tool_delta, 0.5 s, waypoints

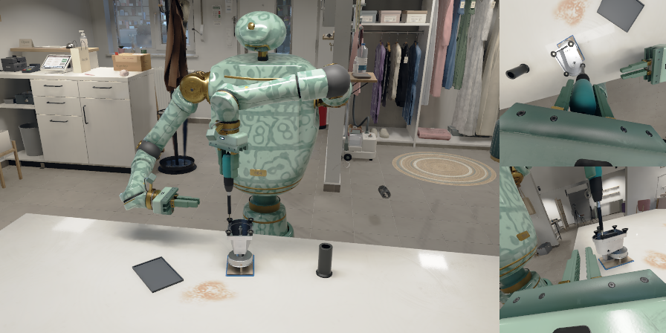R -177 587 1249, 98 0 -19, -19 0 -98, 12. L -63 451 1167, 0 100 0, -76 0 65, 34. Base. Camera 735, 0 35 94, 100 0 0

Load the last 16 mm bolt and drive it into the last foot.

R500500500 L500501507500500500490 B500500500
